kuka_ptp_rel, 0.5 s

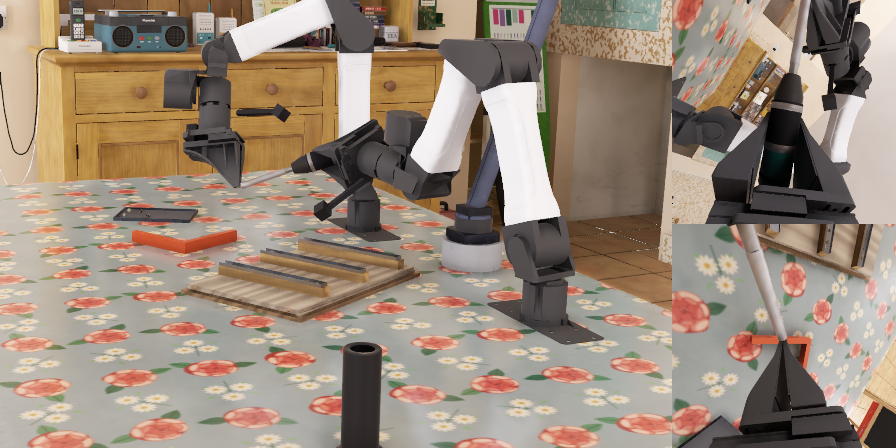R joints -16 1 112 64 60 22, 323 -271 112, 18 47 -86, 56 67 48, 1. L joints 79 20 135 -70 89 -62, 192 -198 158, 17 -98 9, 45 16 88, 34. Camera 938 1542 473, -40 -89 -22, -92 40 2

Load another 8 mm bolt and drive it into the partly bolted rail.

R: PTP_REL {A1 -0.10, A2 -0.14, A3 0.13, A4 -0.53, A5 -0.86, A6 -0.35}
R: GRIP(0.0)
L: PTP_REL {A1 -0.02, A2 0.01, A3 -0.03, A4 -0.07, A5 0.32, A6 -0.26}
L: GRIP(24.1)
